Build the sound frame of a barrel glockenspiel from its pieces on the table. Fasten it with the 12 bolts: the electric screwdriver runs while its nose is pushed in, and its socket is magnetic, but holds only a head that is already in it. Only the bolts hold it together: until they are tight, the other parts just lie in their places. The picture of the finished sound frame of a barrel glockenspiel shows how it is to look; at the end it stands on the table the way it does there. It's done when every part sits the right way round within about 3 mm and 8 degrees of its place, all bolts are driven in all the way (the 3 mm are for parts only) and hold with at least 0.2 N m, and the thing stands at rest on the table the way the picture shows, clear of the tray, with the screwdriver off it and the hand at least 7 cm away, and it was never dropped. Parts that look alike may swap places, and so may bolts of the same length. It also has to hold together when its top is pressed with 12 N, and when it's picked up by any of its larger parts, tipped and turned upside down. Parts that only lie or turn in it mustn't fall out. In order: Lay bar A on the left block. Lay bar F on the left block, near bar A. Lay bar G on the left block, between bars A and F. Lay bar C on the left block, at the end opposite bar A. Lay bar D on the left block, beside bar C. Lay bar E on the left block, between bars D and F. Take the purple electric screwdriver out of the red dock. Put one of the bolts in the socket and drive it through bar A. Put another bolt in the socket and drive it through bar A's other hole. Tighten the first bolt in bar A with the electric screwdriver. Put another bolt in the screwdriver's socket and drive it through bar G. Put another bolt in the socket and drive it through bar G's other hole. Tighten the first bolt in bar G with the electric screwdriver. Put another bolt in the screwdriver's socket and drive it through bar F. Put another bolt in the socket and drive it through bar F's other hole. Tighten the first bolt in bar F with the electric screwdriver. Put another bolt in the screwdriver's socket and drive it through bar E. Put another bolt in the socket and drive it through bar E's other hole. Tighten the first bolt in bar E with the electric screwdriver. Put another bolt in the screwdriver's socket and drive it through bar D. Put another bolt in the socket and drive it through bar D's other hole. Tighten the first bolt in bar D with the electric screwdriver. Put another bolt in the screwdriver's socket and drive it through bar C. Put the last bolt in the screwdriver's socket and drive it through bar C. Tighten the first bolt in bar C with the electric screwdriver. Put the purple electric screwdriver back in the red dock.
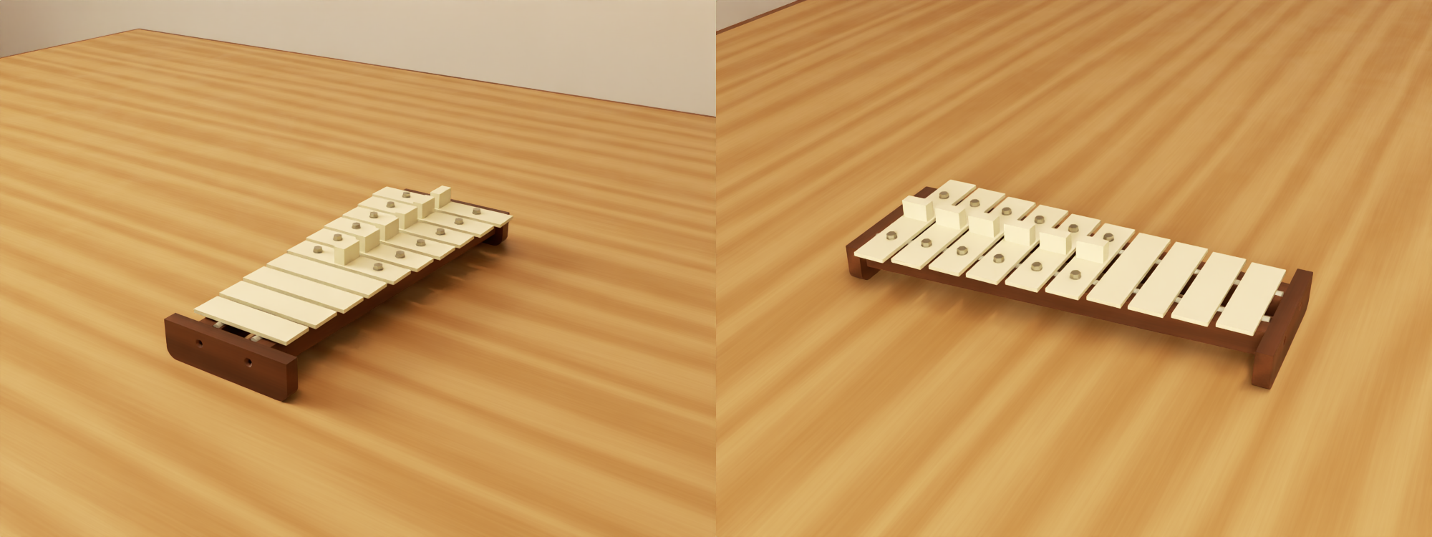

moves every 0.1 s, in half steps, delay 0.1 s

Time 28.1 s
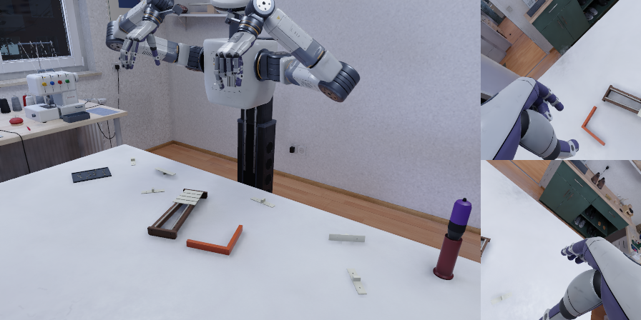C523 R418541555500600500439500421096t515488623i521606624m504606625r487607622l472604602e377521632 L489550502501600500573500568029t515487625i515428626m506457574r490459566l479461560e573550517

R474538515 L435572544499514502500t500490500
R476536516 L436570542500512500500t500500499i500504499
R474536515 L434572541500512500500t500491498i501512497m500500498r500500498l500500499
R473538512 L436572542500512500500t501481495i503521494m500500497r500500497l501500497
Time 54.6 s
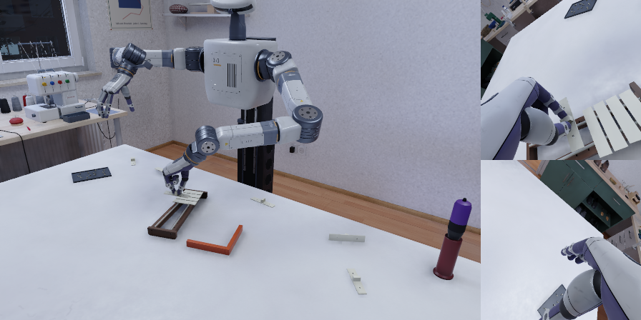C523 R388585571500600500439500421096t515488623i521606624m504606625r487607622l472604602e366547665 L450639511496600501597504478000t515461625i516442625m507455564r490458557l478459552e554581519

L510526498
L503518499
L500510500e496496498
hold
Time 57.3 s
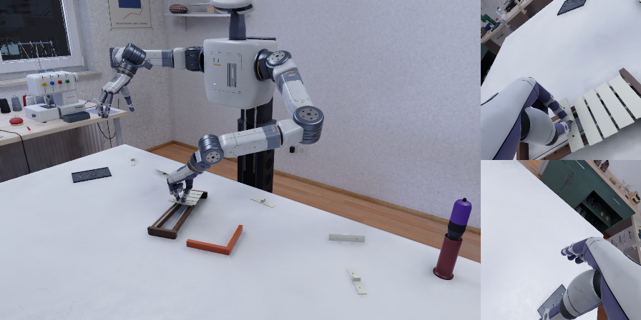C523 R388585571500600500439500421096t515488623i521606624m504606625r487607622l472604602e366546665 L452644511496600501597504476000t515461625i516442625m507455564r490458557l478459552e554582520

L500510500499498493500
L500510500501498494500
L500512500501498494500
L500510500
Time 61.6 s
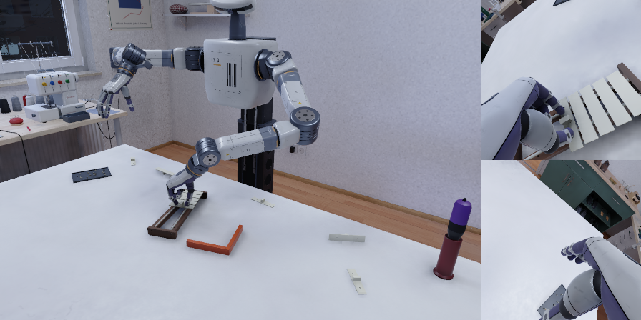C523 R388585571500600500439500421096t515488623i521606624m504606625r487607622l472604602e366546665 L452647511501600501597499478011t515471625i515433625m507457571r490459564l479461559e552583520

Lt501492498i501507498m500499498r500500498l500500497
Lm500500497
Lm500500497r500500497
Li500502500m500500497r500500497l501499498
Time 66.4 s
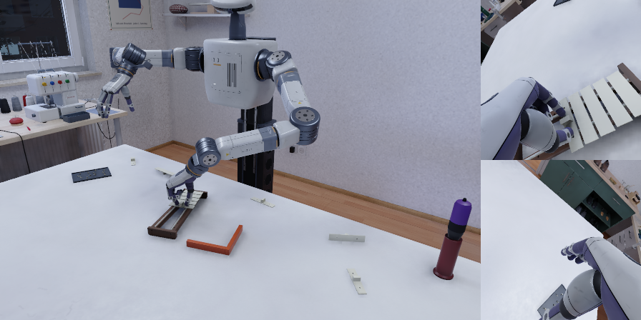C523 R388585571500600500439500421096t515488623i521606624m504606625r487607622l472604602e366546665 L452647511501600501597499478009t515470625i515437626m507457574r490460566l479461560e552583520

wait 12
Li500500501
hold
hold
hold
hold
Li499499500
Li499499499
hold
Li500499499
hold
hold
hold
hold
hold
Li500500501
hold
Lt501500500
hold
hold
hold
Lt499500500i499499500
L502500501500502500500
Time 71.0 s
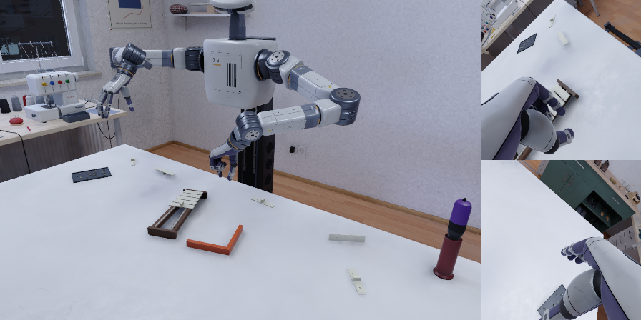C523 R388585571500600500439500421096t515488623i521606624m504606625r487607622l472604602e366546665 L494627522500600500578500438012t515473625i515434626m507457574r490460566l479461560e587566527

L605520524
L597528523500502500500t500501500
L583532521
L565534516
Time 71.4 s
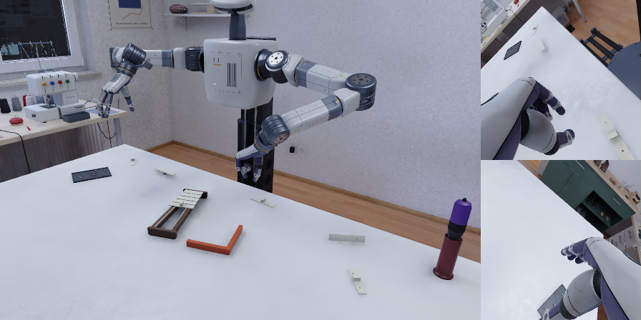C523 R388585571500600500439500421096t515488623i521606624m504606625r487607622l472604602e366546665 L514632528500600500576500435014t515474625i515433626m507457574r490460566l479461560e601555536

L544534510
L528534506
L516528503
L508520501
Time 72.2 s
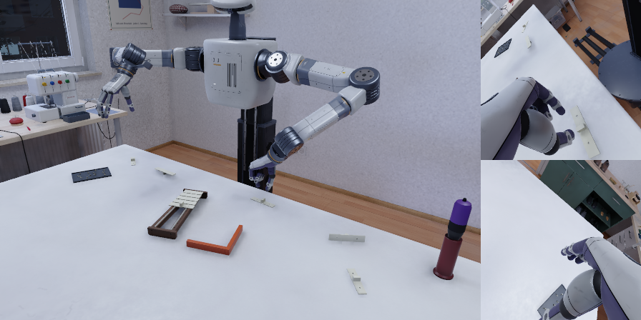C523 R388585571500600500439500421096t515488623i521606624m504606625r487607622l472604602e366546665 L522641529500600500576500435014t515474625i515433626m507457574r490460566l479461560e603554538

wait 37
L500502500
L500508500
L503518499
L503528499
L503536499500498500500
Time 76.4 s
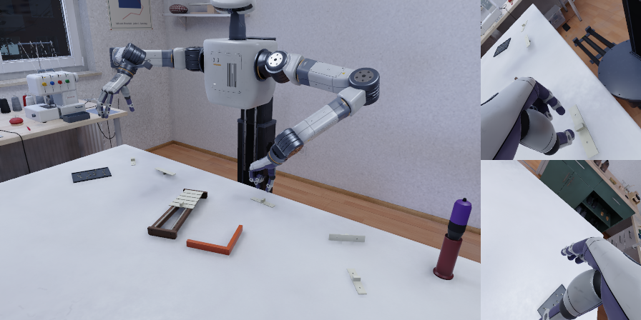C523 R388585571500600500439500421096t515488623i521606624m504606625r487607622l472604602e366546665 L522644529500600500576500435014t515474625i515433626m507457574r490460566l479461560e603556538

L501536498
L501532498
L500526500
L499522502
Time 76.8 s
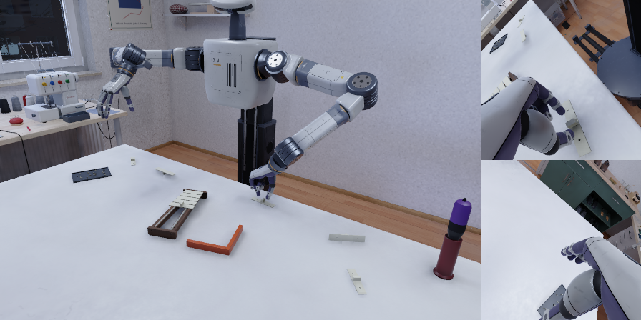C523 R388585571500600500439500421096t515488623i521606624m504606625r487607622l472604602e366546665 L522651529500600500577500436014t515474625i515433626m507457574r490460566l479461560e601559537

L502514501
L502508501
L500504500
hold
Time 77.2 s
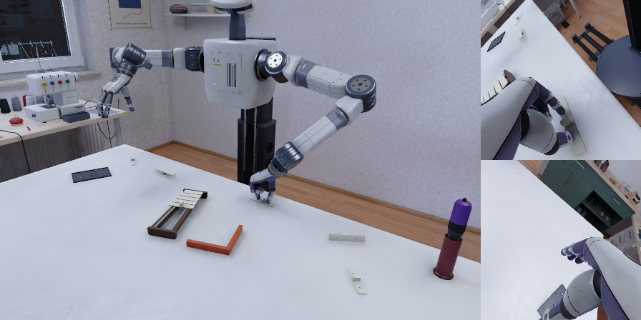C523 R388585571500600500439500421096t515488623i521606624m504606625r487607622l472604602e366546665 L522654529500600500577500436014t515474625i515433626m507457574r490460566l479461560e601560537

hold
L500500500t500494500i500506500
hold
Lt500494500i500506500
Lt500495500i501507500
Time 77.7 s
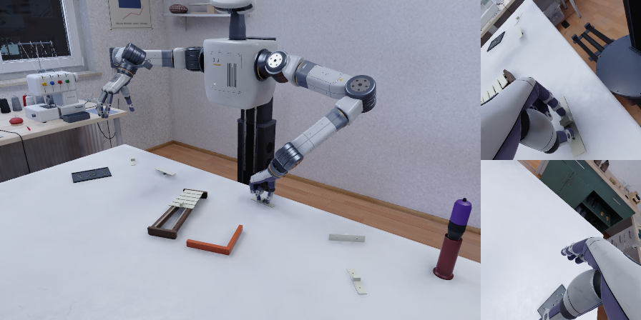C523 R388585571500600500439500421096t515488623i521606624m504606625r487607622l472604602e366546665 L522654529500600500577500436007t515469625i515438626m507457574r490460566l479461560e600560537

Lt500495500i501506500
Lt500495500i501507500
Lt500495500i501507500
Lt500495499i500502499
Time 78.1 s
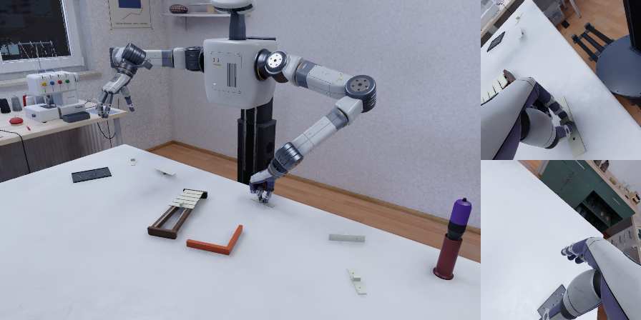C523 R388585571500600500439500421096t515488623i521606624m504606625r487607622l472604602e366546665 L522654529500600500577500436000t515464625i516443627m507457574r490460566l479461560e600560537

Lt500497499i501506498
Lt501493497i502509496m500500498r500500498l500500498
Lt501491497i502509497m500500497r500500497
Li501506498m500500497l500500497
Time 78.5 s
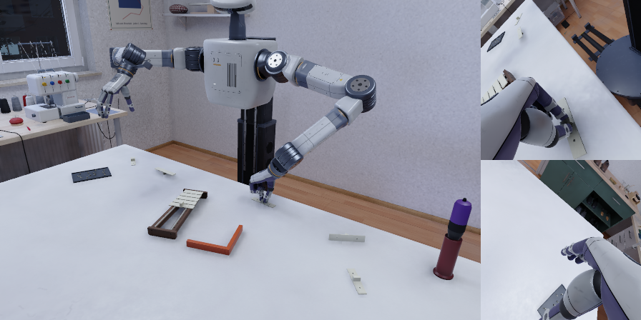C523 R388585571500600500439500421096t515488623i521606624m504606625r487607622l472604602e366546665 L522654529500600500577500436000t515465625i517447626m507457573r490460565l479461559e601560537

Lt501490497i500505498m500500497r500500497
Li500505498m500500497r500500497l500500498
Lm500500497l500500498
Lm500500497r500500497l500499498
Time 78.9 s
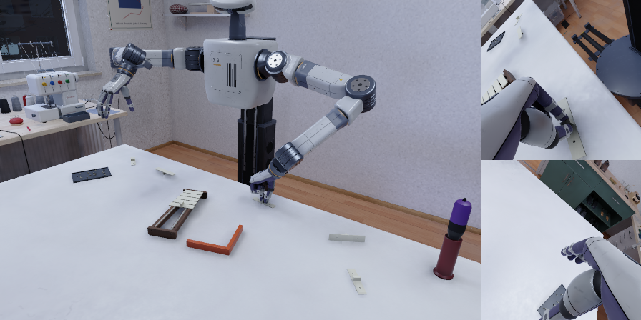C523 R388585571500600500439500421096t515488623i521606624m504606625r487607622l472604602e366546665 L522654529500600500577500436000t515465625i516448626m507457568r490460561l479460555e601560537

Lm500500497l500499498
L498494499m500500497r500499498l500499498
L497480497m500499498l500499498
L490460493500498500500r499499499
L474444491502494501500m500499499r499499499
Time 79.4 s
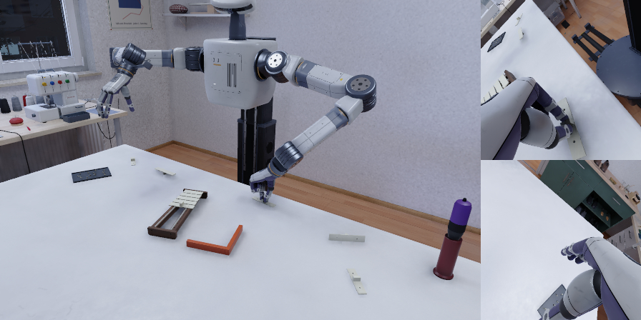C523 R388585570500600500439500421096t515488623i521606624m504606625r487607622l472604602e366546665 L522651529500600500577500436000t515466625i516448626m507456565r491459558l478459553e601559537

L454438484502490501500
L436442476502486501500r500499499e479504482
L421450470500486500500
L412458466500486500500
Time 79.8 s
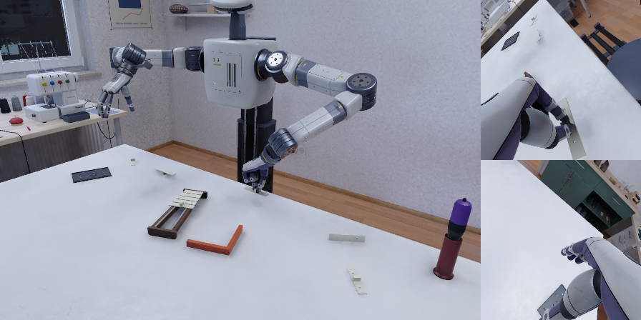C523 R388585571500600500439500421096t515488623i521606624m504606625r487607622l472604602e366546665 L511638524499600501582501443000t515466625i516448626m507455564r490458558l478459552e597560533

L410466465502486501500t502489497
L407472464501486503500i501504498
L407482464499486502500e435532463
L405488463499486502500
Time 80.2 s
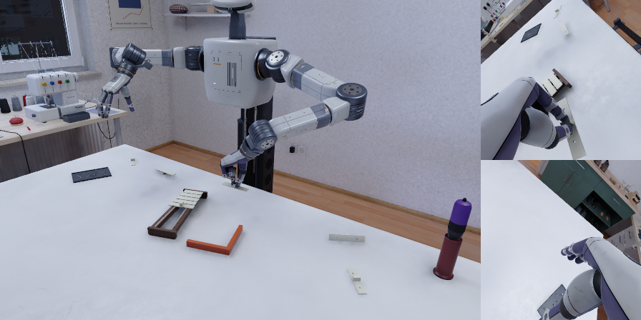C523 R388585571500600500439500421096t515488623i521606624m504606625r487607622l472604602e366546665 L491632517499600502587502451000t515466625i517448626m507455564r490458557l478459552e584568526

L404492460499486502500
L404498460499484502500
L406504461499484502500
L408512462499486502500e417520481
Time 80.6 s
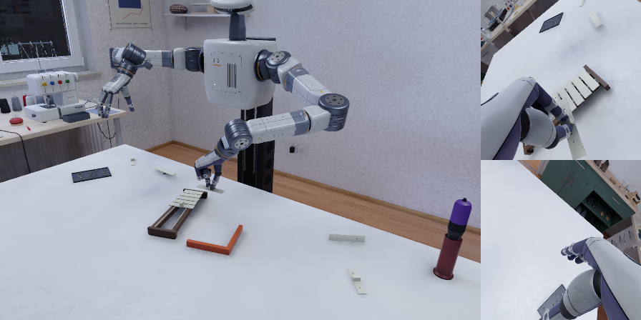C523 R388585570500600500439500421096t515488623i521606624m504606625r487607622l472604602e366547665 L471631508498600502592503461000t515465625i517448626m507455564r490458557l478459552e567574519

L413520464499486502500
L427528468499486502500
L442532477499486502500
L462534483499488502500
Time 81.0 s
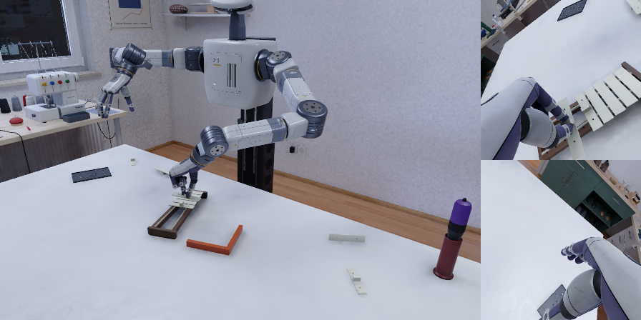C523 R388585571500600500439500421096t515488623i521606624m504606625r487607622l472604602e366546665 L453635501497600502596504471000t515465625i517448626m507455564r490458557l478459552e551578517

L478534490499492502500
L488528497
L494518499
L497510501
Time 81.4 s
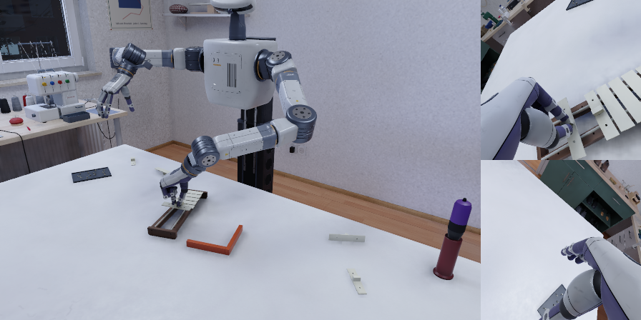C523 R388585570500600500439500421096t515488623i521606624m504606625r487607622l472604602e366546665 L448641499496600502597504476000t515465625i517448626m507455564r490458557l478459552e547581518

L500506500t502489497
hold
hold
hold
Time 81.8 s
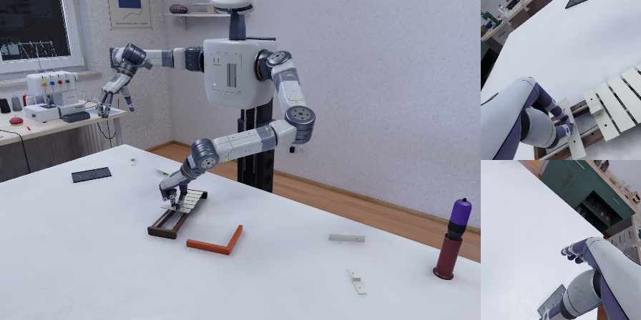C523 R388585571500600500439500421096t515488623i521606624m504606625r487607622l472604602e366546665 L448643499496600502597504476000t515465625i517448626m507455564r490458557l478459552e547582519

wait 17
L500500500
L500504500
L497506501
L496510500501500498500
L496512500502500496500
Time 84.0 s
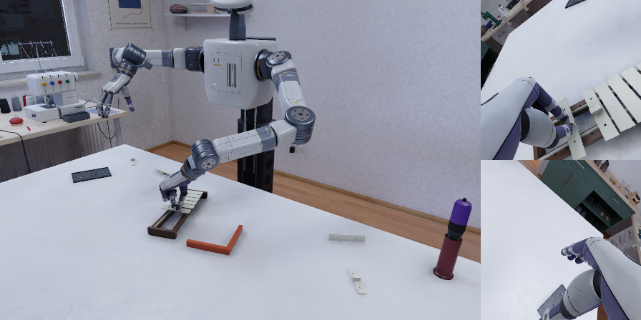C523 R388585571500600500439500421096t515488623i521606624m504606625r487607622l472604602e366546665 L448643499496600502597504476000t515465625i517447626m507455564r490458557l478459552e546582519

L496514498502500495500
L496512498
L496510498
L498508499
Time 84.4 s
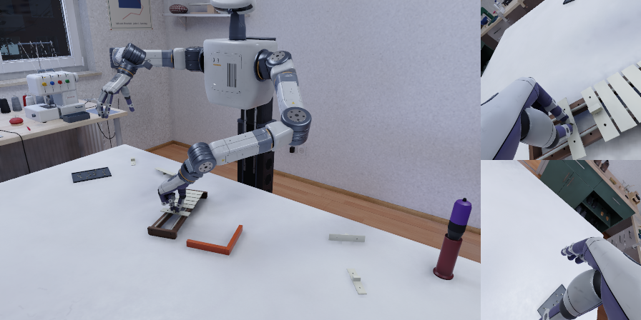C523 R388585571500600500439500421096t515488623i521606624m504606625r487607622l472604602e366546665 L447646499499600503597502476000t515465625i517447626m507455564r490458557l478459552e544583519

L500506500
hold
L501506503
hold
hold
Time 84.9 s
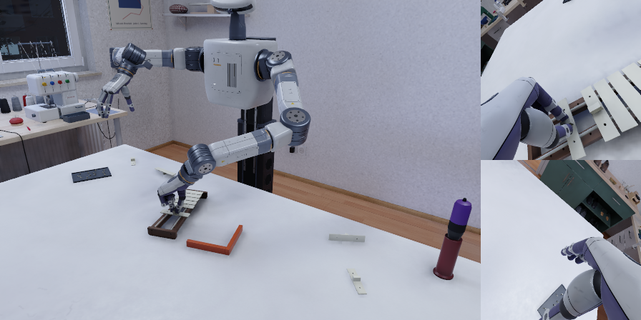C523 R388585571500600500439500421096t515488623i521606624m504606625r487607622l472604602e366546665 L447647499499600503597502476000t515465625i517447626m507455564r490458557l478459552e544583519

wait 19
L502504501
L502502501
L501502503
L501500503
L501500503
hold
hold
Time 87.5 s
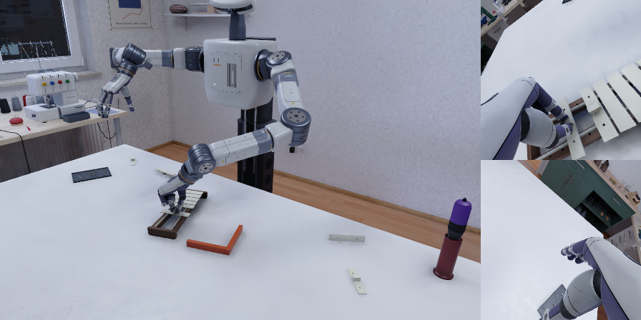C523 R388585571500600500439500421096t515488623i521606624m504606625r487607622l472604602e366546665 L447647499499600503597502476000t515465625i517447626m507455564r490458557l478459552e544583519

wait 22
Lt501494498i500503499
Lt500499500i500501500
Lt500502500i500498500
Lt500504500i500496501
L500502500t500507500i499489500m500500502r500501501l500500501
Lt500509499i497482500m500501505r500500502l500500503
Lt500507499i498487499m500500506r500502506l500502505
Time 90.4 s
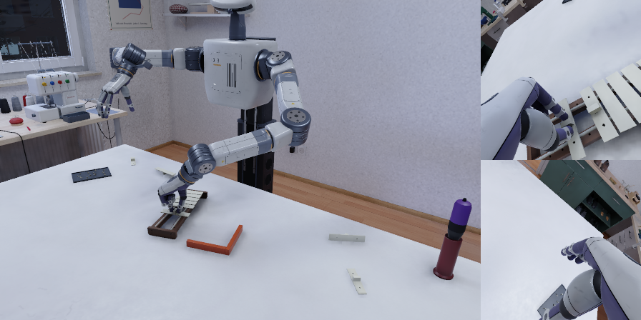C523 R388585571500600500439500421096t515488623i521606624m504606625r487607622l472604602e366546665 L447647499499600503597502476009t515472625i516439626m507456566r490458558l478459553e544583519

Li499493498m500500503
Lt500498500i500500498m500500502r500500504l500501502
Lt500496500i500503499m500500502r500500502l500500502
Lt500495501i500503501r500500502
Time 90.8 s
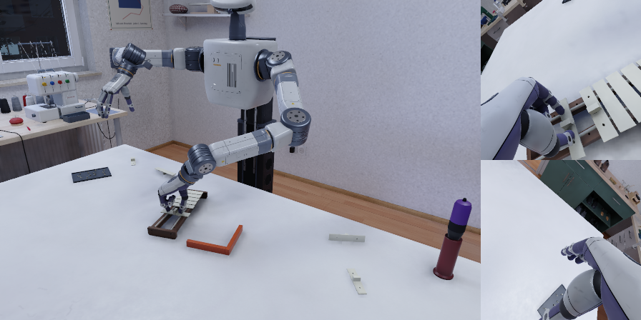C523 R388585571500600500439500421096t515488623i521606624m504606625r487607622l472604602e366546665 L447647499499600503597502476015t515474624i515433624m507456570r490459564l478460557e544583519

Lt500496500i500503501m500500502r500500502
Lt500497500m499500502r500500502l501501501
hold
Lt500498500m500500502
hold
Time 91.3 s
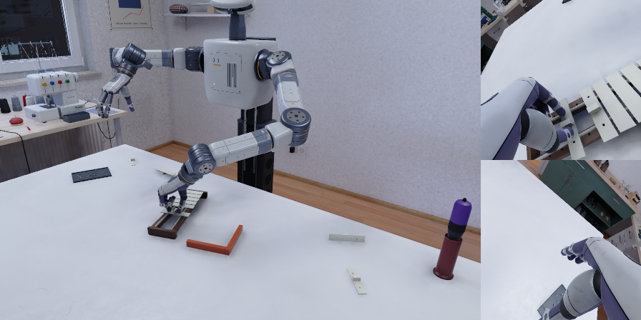C523 R388585571500600500439500421096t515488623i521606624m504606625r487607622l472604602e366546665 L447647499499600503597502476009t515470625i515436625m507456574r490460566l479461559e544583519

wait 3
Lt499500500
hold
hold
Lt500501499
hold
hold
Lt500501500
Li500501500
Lt501496500i501506499m500500499r500500499l500499499
Lt501494499i501507498m500500497r500500497l500500497
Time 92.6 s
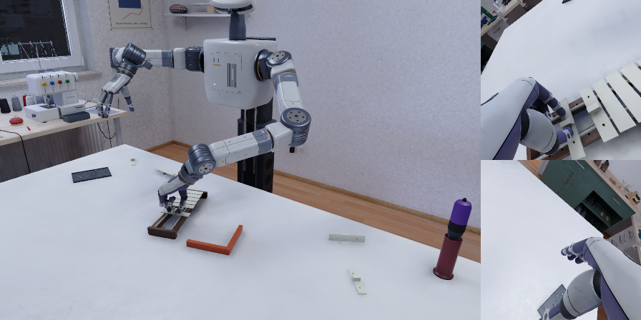C523 R388585571500600500439500421096t515488623i521606624m504606625r487607622l472604602e366546665 L447647499499600503597502476010t515471624i515436625m507456574r490460566l479461559e544583519

Lt500500501i500499500m499500500r500501500l500500501
Lr500500501
Lt499503501m500500502l500500502
L500500500
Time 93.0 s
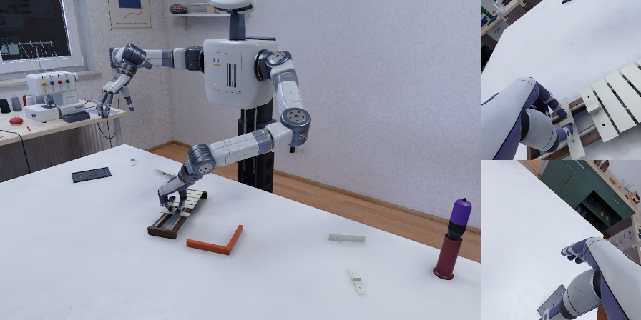C523 R388585571500600500439500421096t515488623i521606624m504606625r487607622l472604602e366546665 L447647499499600503597502476007t515469624i516438625m506456574r490460566l479461560e544583519

Lt500502500
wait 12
Lt499500500
hold
hold
hold
hold
Lt500499500
hold
hold
hold
hold
hold
hold
hold
hold
hold
hold
hold
Lt501500499
hold
Lt501500500
hold
Lt500500501
hold
Lt499500500
hold
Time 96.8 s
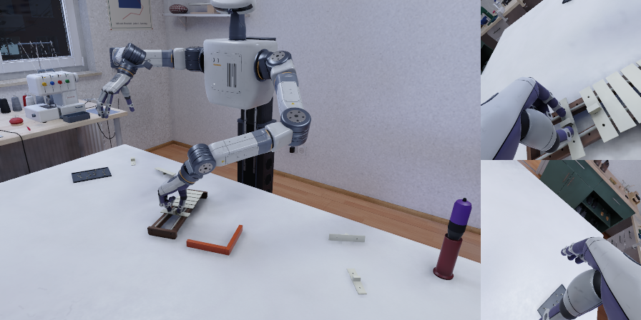C523 R388585571500600500439500421096t515488623i521606624m504606625r487607622l472604602e366546665 L447647499499600503597502476009t515470624i515437625m507456574r490460566l479461560e544583519

hold
hold
Lt500501500
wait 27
L500498500
L502486496e504486495
L503468493500498500500
L512452477500488500500
L524446460500478500500i500499500
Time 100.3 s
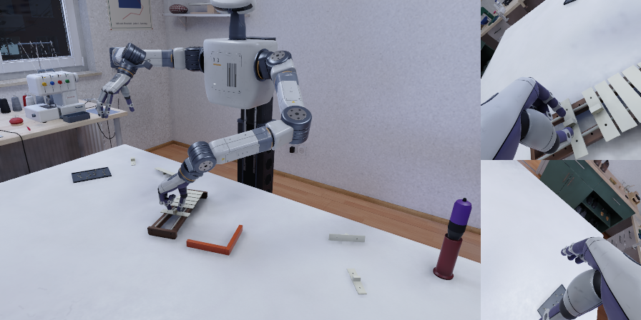C523 R388585570500600500439500421096t515488623i521606624m504606625r487607622l472604602e366546665 L448643498499600503597502477009t515471624i515437625m507456574r490460566l479461560e546580518

L536446442500470500500
L548452429500464500500
L561460422500462500500
L565466421498464499500t500501500i499499500e547470497
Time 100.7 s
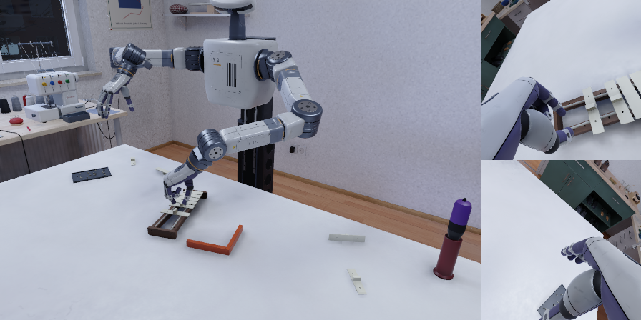C523 R388585571500600500439500421096t515488623i521606624m504606625r487607622l472604602e366546665 L457632485498600503600502501010t515471624i516436625m507456574r490460566l479461560e556574517

L569474423498466499500
L572480425500466500500
L578486427500466500500i500499500
L578490432500466500500t500501500
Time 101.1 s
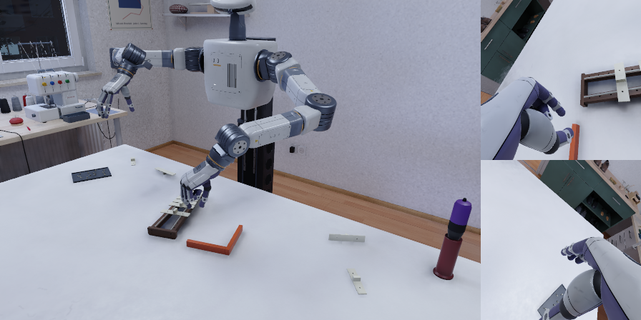C523 R388585571500600500439500421096t515488623i521606624m504606625r487607622l472604602e366547665 L472626468498600502596502527011t515471624i515435625m507456574r490460566l479461560e565569517

L582492433498466499500
L583494436498468499500i500499500e535480509
L588496438501468498500
L592498440501466498500i500499500
